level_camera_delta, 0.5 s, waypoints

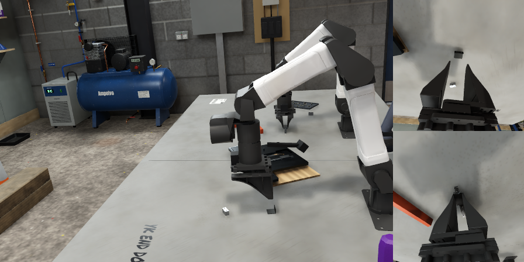R 325 526 1528, 1 100 -1, 98 -1 -22, 16. L 143 481 880, 1 100 -2, -11 -2 -99, 35. Camera 540, -3 32 95, 100 10 0

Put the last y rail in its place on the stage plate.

R452447465500518505497 L500500500
